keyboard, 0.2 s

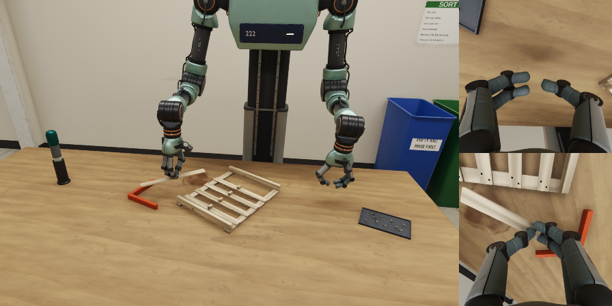R -193 525 931, -2 100 0, -50 -1 -87, 0, tips 0 -9 145, 12 5 146, -12 9 146. L 370 548 892, -6 99 9, -100 -6 1, 16, tips 0 17 130, 12 -16 131, -12 -16 130. Base. Camera 605, 0 43 90, 100 -1 0

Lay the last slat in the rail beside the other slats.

R> d1 L> d1 B -7 56 -0.1
